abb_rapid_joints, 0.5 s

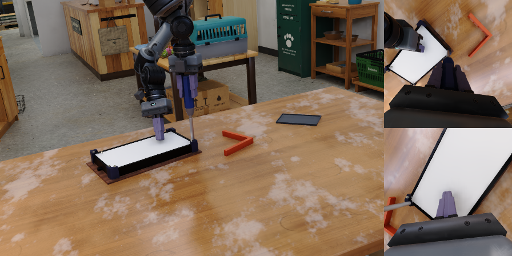R joints 24 26 -69 88 -40 -31 -127, 347 16 50, 8 48 -87, 85 -50 -19, 0. L joints 69 21 -106 124 -81 -29 -112, 248 76 201, 1 1 -100, -81 58 0, 30. Torso joints 572. Base. Camera 534 1400 583, -20 -92 -35, -96 24 -10
T_ROB_R: MoveAbsJ [24.4,25.8,-68.8,87.9,-40.2,-30.8,-126.9], vmax, fine, tool0;
T_ROB_R: g_MoveTo 0.0;
T_ROB_L: MoveAbsJ [69.2,20.8,-106.3,123.8,-81.4,-29.5,-111.9], vmax, fine, tool0;
T_ROB_L: g_MoveTo 29.7;
Set_torso [572.5];
Set_base [0.0,0.0,0.0];

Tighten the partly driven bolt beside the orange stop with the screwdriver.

T_ROB_R: MoveAbsJ [24.3,25.7,-68.9,87.7,-40.2,-30.8,-126.9], vmax, fine, tool0;
T_ROB_R: g_MoveTo 2.2;
T_ROB_L: MoveAbsJ [68.8,20.8,-106.6,123.6,-81.2,-29.9,-112.0], vmax, fine, tool0;
T_ROB_L: g_MoveTo 0.0;
